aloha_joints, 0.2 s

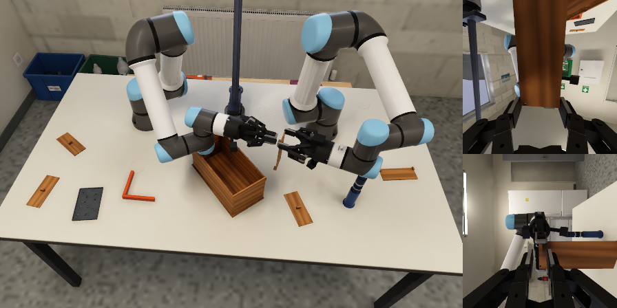R joints 30 25 114 229 46 91, 439 144 352, 27 96 1, 0 1 -100, 22. L joints -17 10 98 22 39 3, 441 201 351, -37 -93 -4, 93 -37 0, 59. Camera 1195 73 1197, -62 -5 -78, -8 100 0
[-0.298, 0.170, 1.718, 0.383, 0.683, 0.050, 0.69, 0.519, 0.443, 1.986, 4.004, 0.801, 1.582, 0.25]

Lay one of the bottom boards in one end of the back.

[-0.299, 0.170, 1.718, 0.382, 0.683, 0.050, 0.58, 0.532, 0.457, 1.963, 3.994, 0.814, 1.582, 0.26]
